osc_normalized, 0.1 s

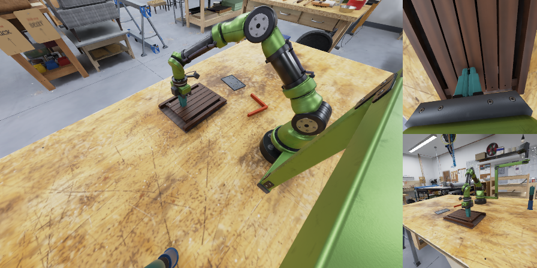R 492 144 44, 0 0 -100, -100 1 0, 5. Camera 32 450 536, 41 -40 -82, -69 -72 0

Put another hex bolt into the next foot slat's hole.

[-0.003, 0.032, 0.012, 0.000, 0.000, 0.000, 0.99]
